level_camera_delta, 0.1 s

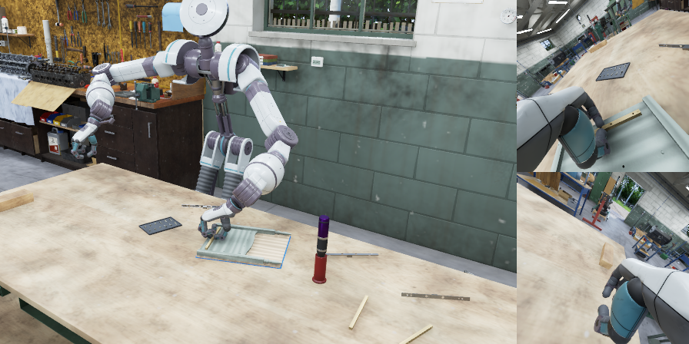R -831 704 2163, 0 100 0, -70 0 -71, 7, tips 24 39 133, 27 78 135, 9 54 93. L -152 835 1588, -7 100 1, 99 7 -9, 0, tips 25 -47 132, 27 -70 134, 8 -56 80. Base. Camera 1608, 1 33 94, 100 -3 0

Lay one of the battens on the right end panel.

R500500500500500500499t500500500i500500500m500500500 L501501502500500500500t500498499i500502499m500500500 B500500500
